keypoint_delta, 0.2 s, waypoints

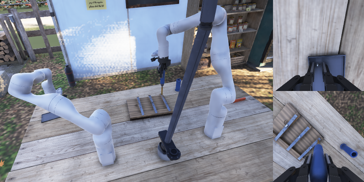R 166 603 1108, 1 100 0, 58 -1 82, 32. L -647 808 984, 0 100 0, 34 0 -94, 18. Camera 1596, -3 56 83, 100 5 0

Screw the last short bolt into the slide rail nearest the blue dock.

R499502499506501506496501491 L501499501
